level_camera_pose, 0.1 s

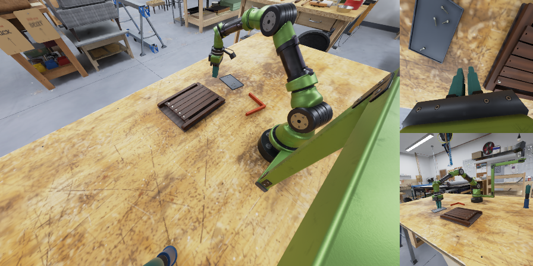R 95 465 767, -1 100 0, -36 0 -93, 13. Camera 536, 0 82 57, 100 0 0
R524616442499600500464500407013

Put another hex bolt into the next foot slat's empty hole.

R528617445499600501441500419013
